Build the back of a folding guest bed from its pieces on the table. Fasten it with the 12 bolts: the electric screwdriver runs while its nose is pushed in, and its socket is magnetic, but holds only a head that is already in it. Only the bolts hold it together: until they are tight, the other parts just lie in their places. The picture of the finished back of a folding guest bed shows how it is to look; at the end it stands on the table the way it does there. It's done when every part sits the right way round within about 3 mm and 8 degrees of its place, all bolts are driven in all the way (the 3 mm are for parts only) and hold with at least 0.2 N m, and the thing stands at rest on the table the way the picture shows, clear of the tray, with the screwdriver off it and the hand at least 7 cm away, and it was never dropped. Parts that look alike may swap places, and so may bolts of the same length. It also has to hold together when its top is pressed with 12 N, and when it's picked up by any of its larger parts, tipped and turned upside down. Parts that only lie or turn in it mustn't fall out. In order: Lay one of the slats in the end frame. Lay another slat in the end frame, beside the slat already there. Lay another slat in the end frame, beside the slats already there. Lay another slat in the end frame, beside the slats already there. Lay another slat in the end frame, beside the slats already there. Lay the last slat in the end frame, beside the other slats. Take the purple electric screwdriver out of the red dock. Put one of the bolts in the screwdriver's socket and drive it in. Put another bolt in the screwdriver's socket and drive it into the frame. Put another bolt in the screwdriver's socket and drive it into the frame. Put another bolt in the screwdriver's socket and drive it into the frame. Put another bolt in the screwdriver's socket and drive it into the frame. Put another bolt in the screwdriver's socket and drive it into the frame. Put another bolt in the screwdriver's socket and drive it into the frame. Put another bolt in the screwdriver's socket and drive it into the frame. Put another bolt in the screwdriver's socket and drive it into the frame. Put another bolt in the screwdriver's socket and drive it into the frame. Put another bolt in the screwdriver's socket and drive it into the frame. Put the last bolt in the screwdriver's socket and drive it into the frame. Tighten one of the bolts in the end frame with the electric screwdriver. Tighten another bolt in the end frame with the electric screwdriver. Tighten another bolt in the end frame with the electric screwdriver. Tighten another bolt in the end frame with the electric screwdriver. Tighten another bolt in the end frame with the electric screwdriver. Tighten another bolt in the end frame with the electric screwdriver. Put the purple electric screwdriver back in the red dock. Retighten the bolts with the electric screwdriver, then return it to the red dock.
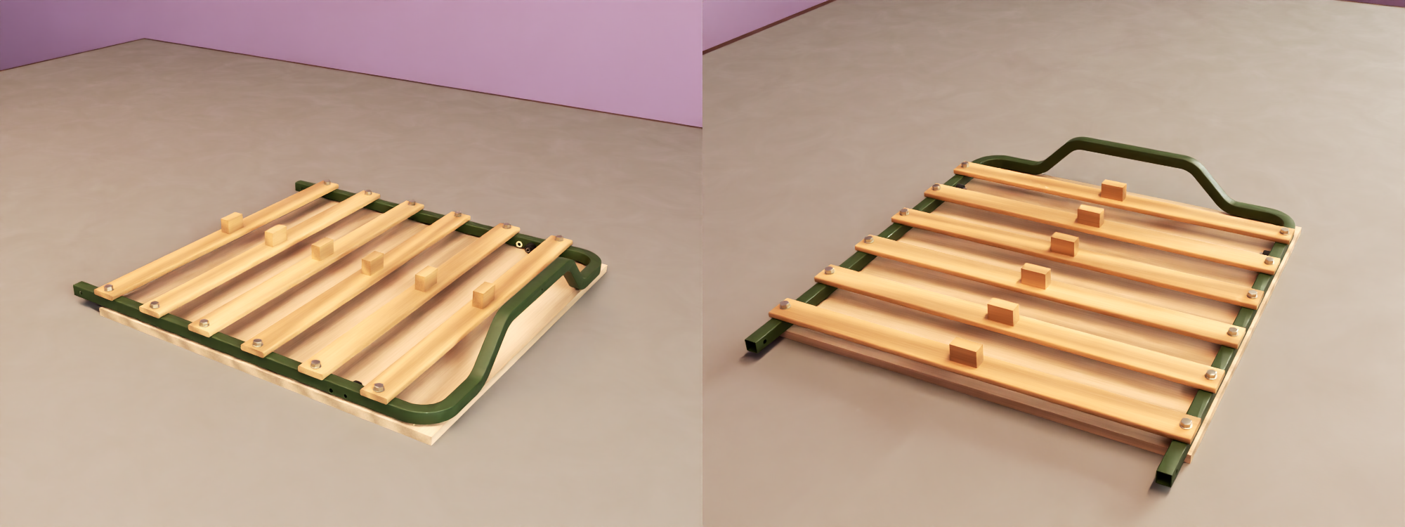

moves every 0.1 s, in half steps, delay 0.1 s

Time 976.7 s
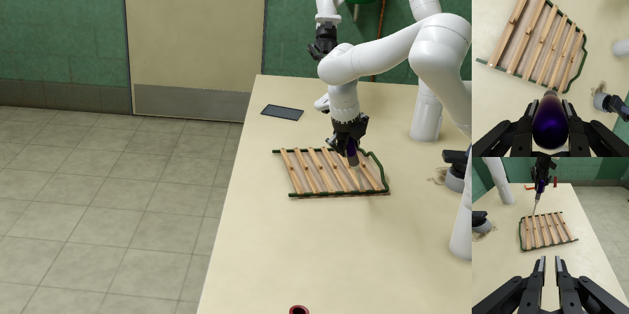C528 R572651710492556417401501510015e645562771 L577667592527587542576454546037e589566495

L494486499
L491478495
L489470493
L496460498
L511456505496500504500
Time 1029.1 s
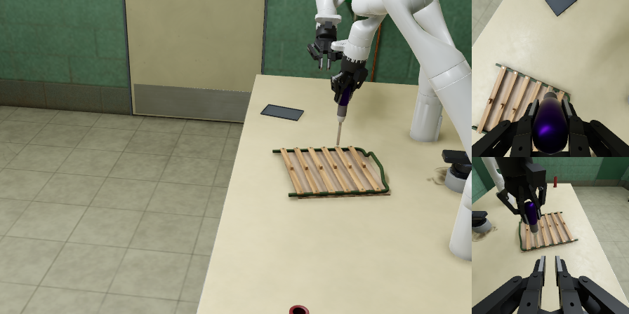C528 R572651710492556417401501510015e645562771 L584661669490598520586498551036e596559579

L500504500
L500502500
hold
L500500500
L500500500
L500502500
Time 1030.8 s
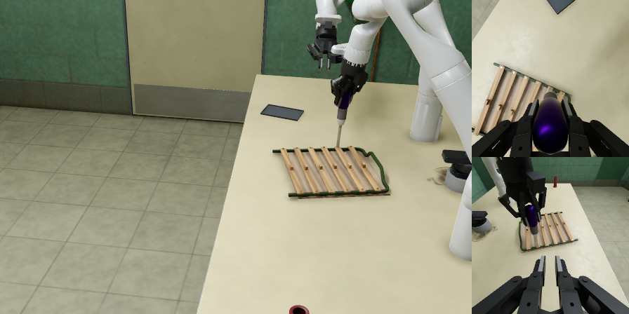C528 R572651710492556417401501510015e645562771 L584663668490597520586498551036e595560580

L502510498
L500506498
L500500498
L500498500
L500500500
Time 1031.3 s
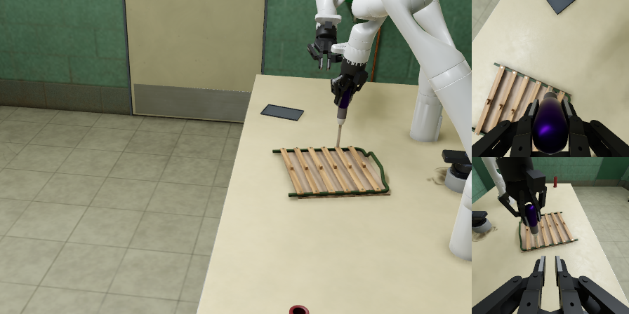C528 R572651710492556417401501510015e645562771 L584663668490598520586498551036e595560580

hold
hold
hold
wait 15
L498500498
L493500495504500496500
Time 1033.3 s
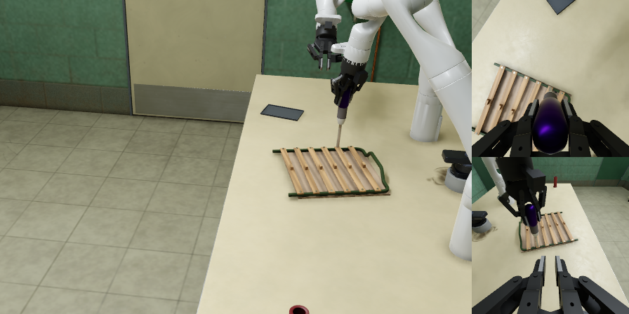C528 R572651710492556417401501510015e645562771 L584663668490598520586498551036e595560580

L483500488507500489500e466508467
L466502480512500479500
L457506472515500472500
L453508471517498470500
L455510471517500470500
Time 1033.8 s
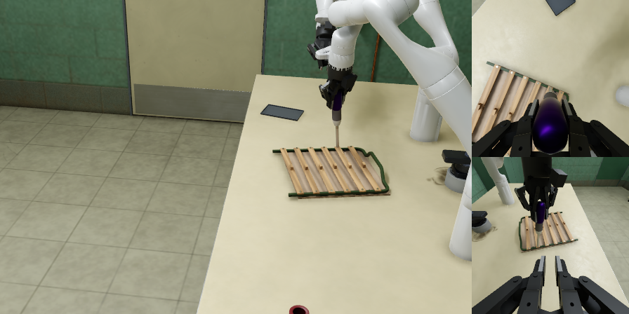C528 R572651710492556417401501510015e645562771 L576664664508595531583477550036e584564568

L455512473517500472500
L461512476514500476500
L474508487508500485500
L489500495505500491500
L494492497
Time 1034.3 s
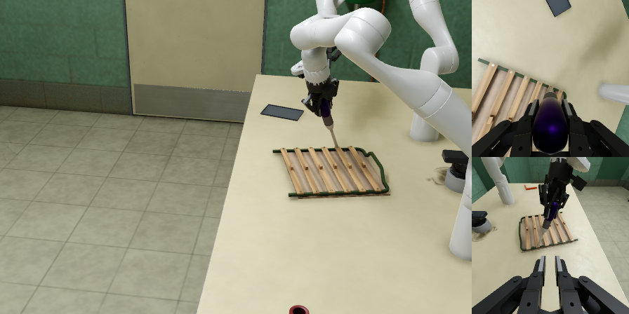C528 R572651710492556417401501510015e645562771 L567667658527587542576454546036e567577553

L493484495
L489476493
L489466495
L496456498498500502500
L503456508495500507500
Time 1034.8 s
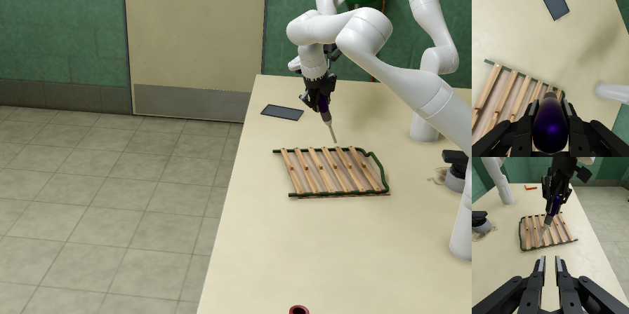C528 R572651710492556417401501510015e645562771 L565662656527586543576453546036e567576550

L512468517490500515500
L516484520484500524500e546460549
L521492524483500528500
L519496526483500530500
L521498528483500532500
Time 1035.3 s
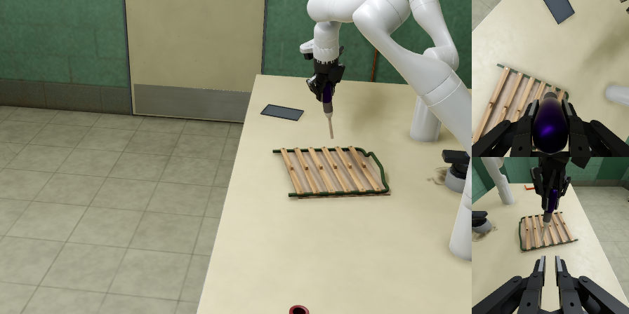C528 R572651710492556417401501510015e645562771 L568655661513593533582471550036e577567560

L519498524483500530500
L516506518486500524500
L507514511490500517500
L507522507
L504520504
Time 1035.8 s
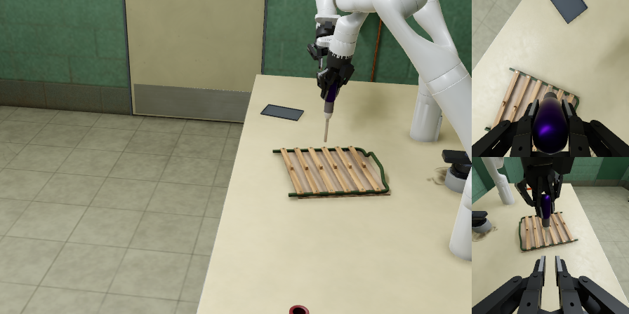C528 R572651710492556417401501510015e645562771 L572657666491598520585497552036e590561575

L500512500
hold
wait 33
L500500500
L498502500
L498506500
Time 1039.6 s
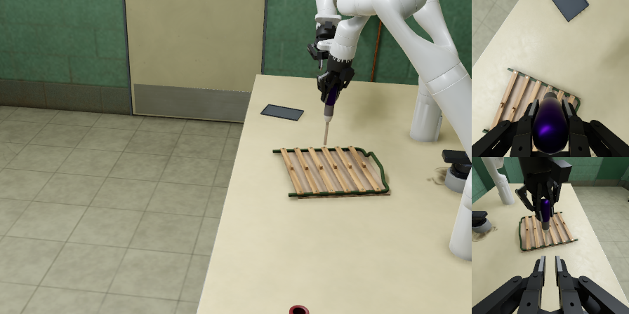C528 R572651710492556417401501510015e645562771 L573660667490598520586498552036e590562577

L498506500
L500506500
L500504500
hold
L500500500
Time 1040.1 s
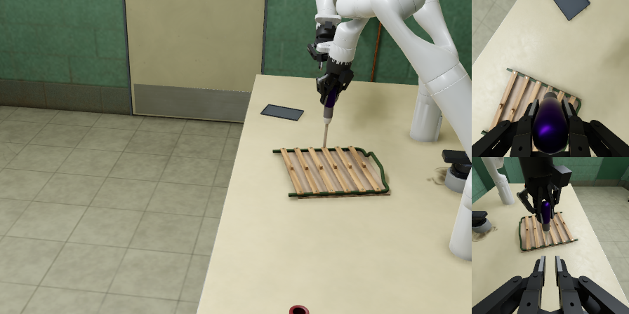C528 R572651710492556417401501510015e645562771 L572662667490598520586498552036e590563577

L500500500
L500502500
L500504498
L500506498
L502508498
L502512500
L502514498
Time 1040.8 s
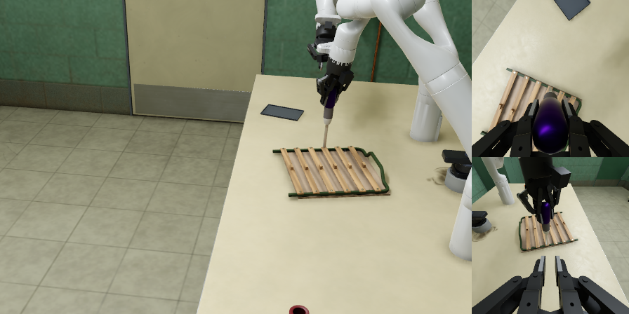C528 R572651710492556417401501510015e645562771 L572663667490597520586498552036e590562577

L502514498
L500512496
hold
hold
L500512498
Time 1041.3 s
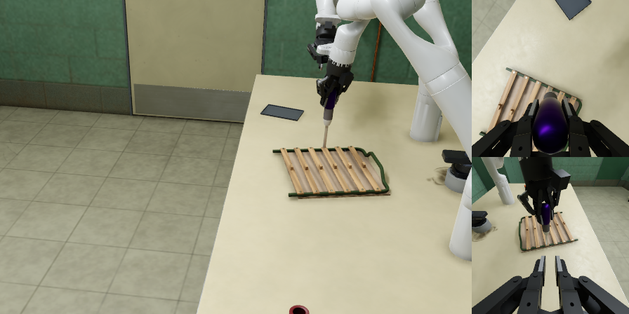C528 R572651710492556417401501510015e645562771 L572663667490597520585498552036e590563577

hold
hold
L502508498
L500504500
L500500500
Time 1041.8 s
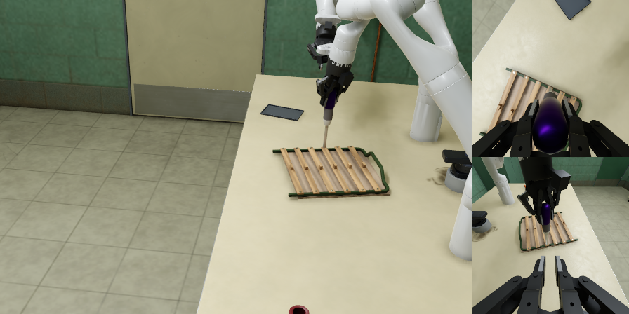C528 R572651710492556417401501510015e645562771 L572663667490597520586498552036e590563577

L500498500
L500500500
hold
hold
L500500500
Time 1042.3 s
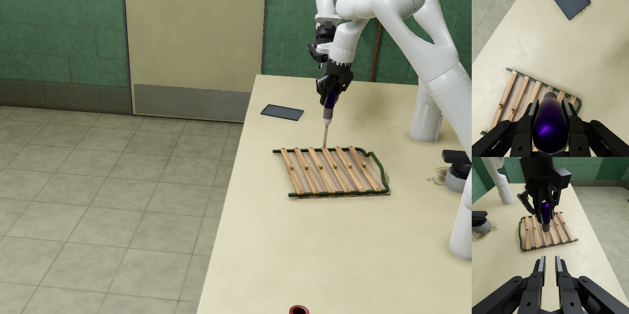C528 R572651710492556417401501510015e645562771 L572663667490598520586498552036e590563577

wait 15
L494500499502500498500
L485500494505500491500
L470502483512500481500
L459504474517500474500
L453508473519500470500
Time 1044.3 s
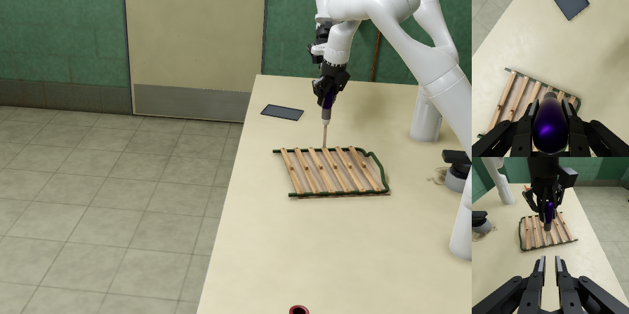C528 R572651710492556417401501510015e645562771 L569663665498597524585489551036e585565572

L455512473519500470500e424558430
L455514473519498472500
L459514474517498474500
L472510485510500483500
L487504491505500493500
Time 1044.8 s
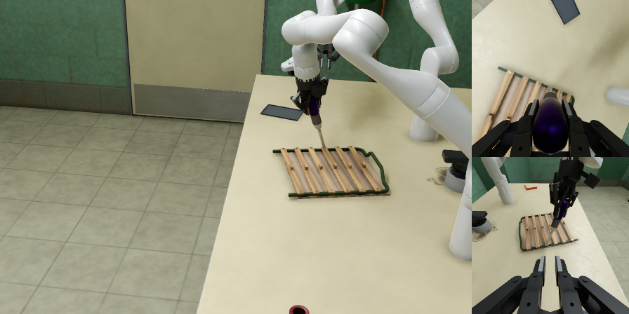C528 R572651710492556417401501510015e645562771 L557666658525588540577457547036e565580554

L496494498502500498500
L494486497
L489476493
L489466493
L494456497498500502500
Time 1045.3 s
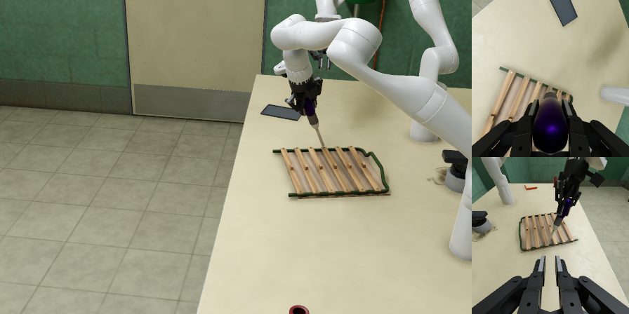C528 R572651710492556417401501510015e645562771 L554665656528586543576453546036e563582552

L503454506497500506500
L510466515492500515500
L514482521486500522500
L519492524483500526500
L519496524481500530500e553460559
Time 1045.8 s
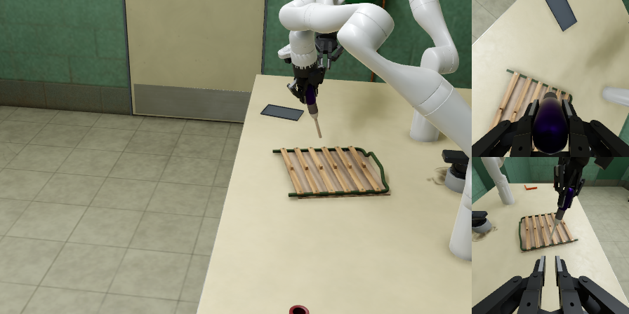C528 R572651710492556417401501510015e645562771 L555656657521590539579461548036e570574557

L519498524481500532500
L519500524483500530500
L516506520486500524500
L511514513490500517500
L507520505495500511500
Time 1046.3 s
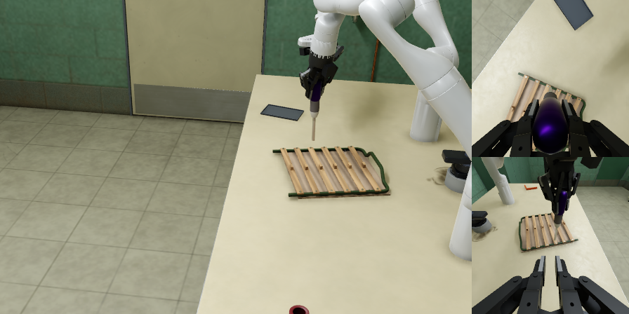C528 R572651710492556417401501510015e645562771 L560656664495597522585493552036e583566572

L502518502498500504500
L500510498
hold
hold
hold
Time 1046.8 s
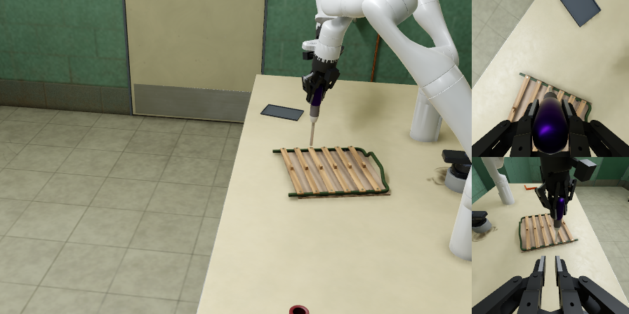C528 R572651710492556417401501510015e645562771 L561660665490598520585498552036e585565575

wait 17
L500500500
L500502500
L502506500
L502506500
L500506502
hold
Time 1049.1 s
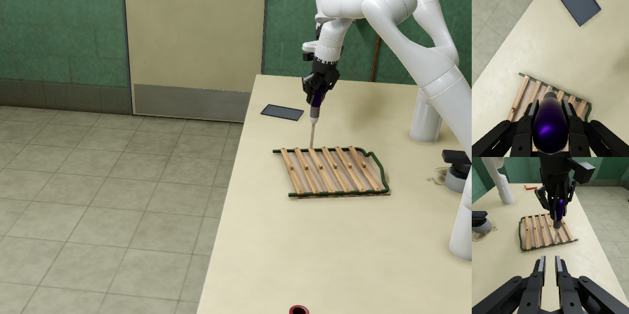C528 R572651710492556417401501510015e645562771 L561661665490597520585498552036e585566575

L500502500
L498500500
L498502498
hold
L500504498
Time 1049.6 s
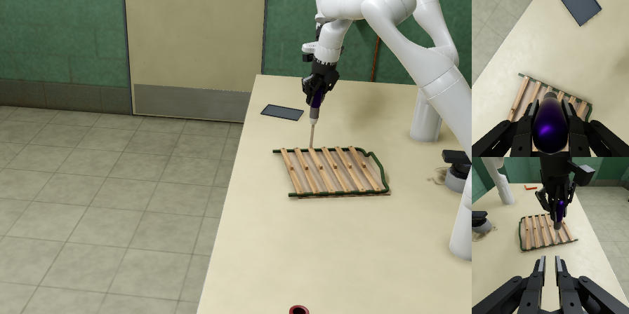C528 R572651710492556417401501510015e645562771 L561662665490597520586498552036e585566576

L500506498
L500508498
L500512498
L502514496
L502514496
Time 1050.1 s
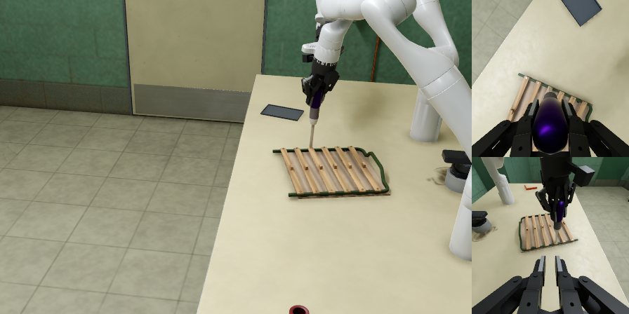C528 R572651710492556417401501510015e645562771 L561663665490597520585498552036e585566575

L500514498
L500516498
hold
L504516498
hold
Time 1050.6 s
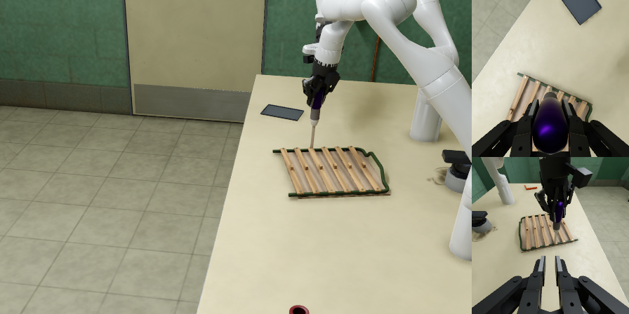C528 R572651710492556417401501510015e645562771 L561663665491598520586498552036e585566575

hold
L506514499
L496510496
L498506502
L504502504
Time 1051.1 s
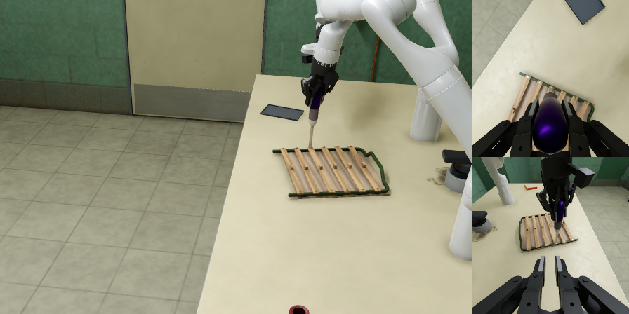C528 R572651710492556417401501510015e645562771 L560663665490597520585498552036e585566576

L500502498
hold
hold
hold
hold
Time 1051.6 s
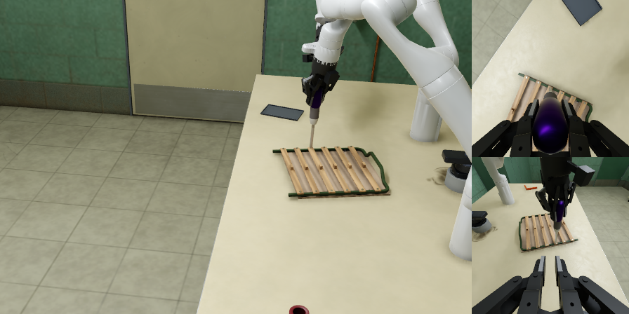C528 R572651710492556417401501510015e645562771 L561662665490598520585498552036e585566576

hold
hold
hold
L500504500
hold
hold
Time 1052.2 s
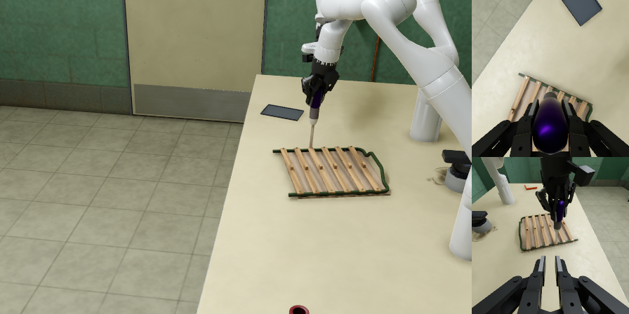C528 R572651710492556417401501510015e645562771 L561662665490597520585498552036e585566576

hold
hold
hold
hold
hold
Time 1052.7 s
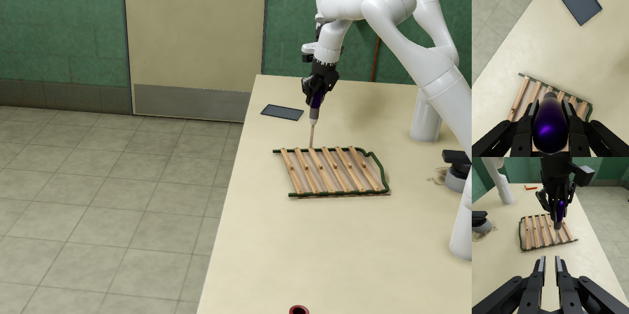C528 R572651710492556417401501510015e645562771 L561662665490597520585498552036e585566576

hold
hold
hold
hold
hold
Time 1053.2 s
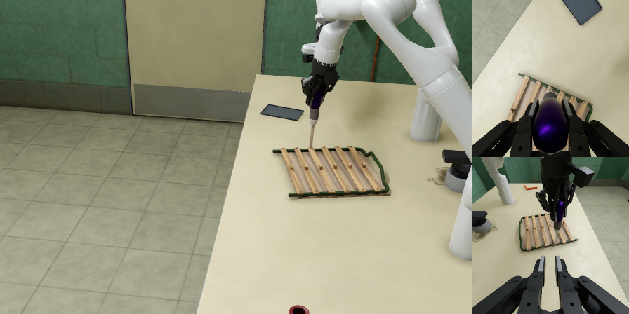C528 R572651710492556417401501510015e645562771 L561663665490597520585498552036e585566576

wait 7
L500502500
L500504500
L500508500
L500510498
L502510498
L502510498
L502512498
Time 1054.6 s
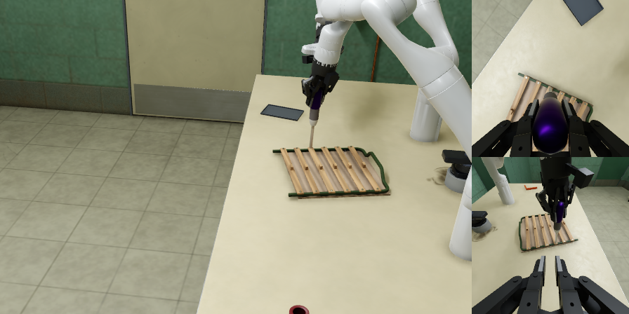C528 R572651710492556417401501510015e645562771 L561663665490597520585498553036e585566576

hold
L500512498
hold
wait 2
L500510498
L500506500
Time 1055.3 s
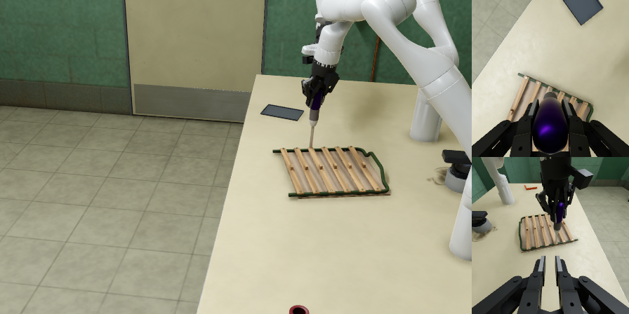C528 R572651710492556417401501510015e645562771 L561664665490597520585498552036e585566576

L500500500
L500498500
L500496500
hold
hold
hold
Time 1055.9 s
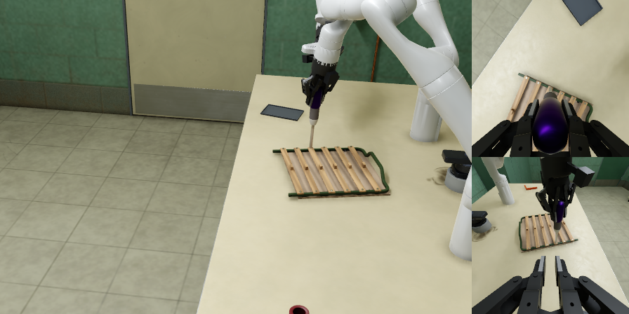C528 R572651710492556417401501510015e645562771 L561663665490597520585498552036e585566576

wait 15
L498500500
L494500497502500496500
L485500492507500491500
L470500481512500481500
L455502475517500472500e431544437
L449506471519500470500
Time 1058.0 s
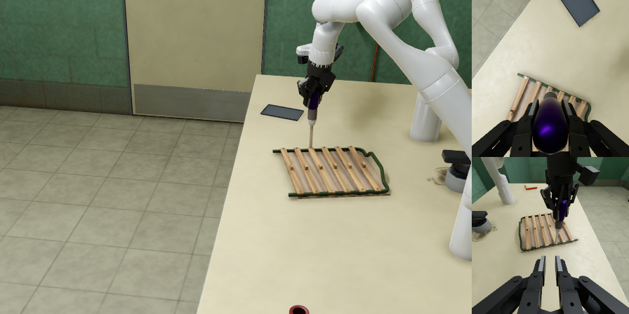C528 R572651710492556417401501510015e645562771 L557663663498597524585489551036e580568571

L451508471519500470500
L455512475519500472500
L461512478518498476500
L474508487512498483500
L489500495507500493500
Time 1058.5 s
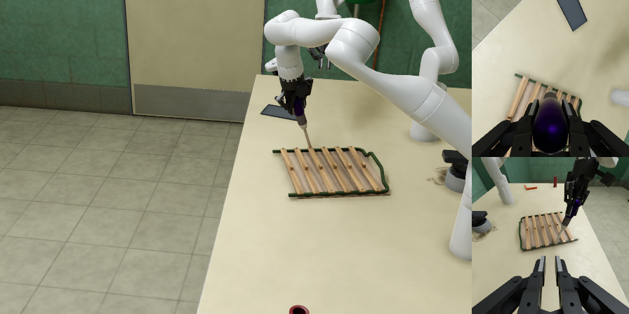C528 R572651710492556417401501510015e645562771 L546666657523589539578459547036e562586556

L496492496502500498500
L493486495
L489476493
L489468495
L496458500498500502500
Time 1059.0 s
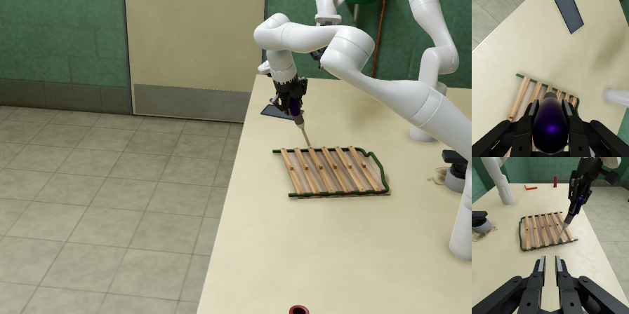C528 R572651710492556417401501510015e645562771 L543664654527586543576453546036e560587553

L505458506495500507500
L509468513490500515500
L512484519486500524500
L519494524483500528500
L519494526481500530500e548458549
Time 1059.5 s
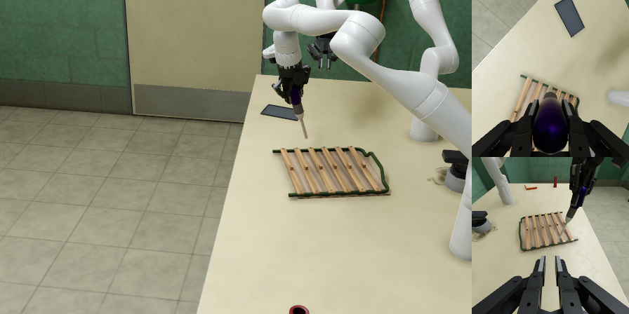C528 R572651710492556417401501510015e645562771 L543656656521590538579462548036e567579559

L519494526481500530500
L518498522483500528500
L516506518486500524500
L509514511490500517500
L505522506495500509500
